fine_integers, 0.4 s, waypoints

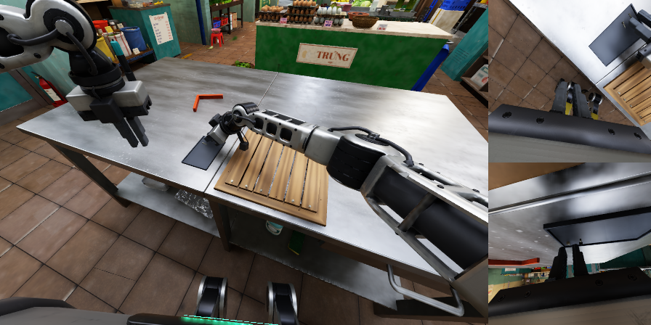R 586 172 788, 32 67 -67, -94 33 -11, 12. L 390 270 931, 0 0 -100, 25 -97 0, 12. Base. Head 4 48. Camera 118 6 1182, 66 5 -75, 8 -100 0
58600,17187,78767,-14118,18908,4904,1214,38971,26967,93122,31121,4012,-72,1209,0,0,0,765,8442

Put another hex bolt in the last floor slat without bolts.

58769,17602,77967,-14124,18862,4885,1266,39002,26938,93149,31118,4010,-73,1208,0,1,2,744,8438
